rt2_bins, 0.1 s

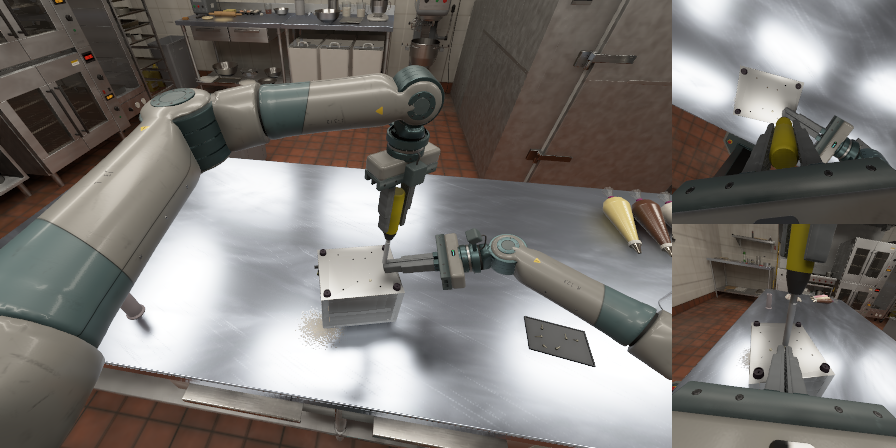R 597 -49 182, 0 94 -34, 100 0 0, 2. L 597 -37 331, 0 0 -100, 61 -79 0, 33. Camera 139 11 751, 71 11 -69, 15 -99 0

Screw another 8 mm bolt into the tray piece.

0 128 128 128 128 128 128 255 128 128 128 127 126 125 210
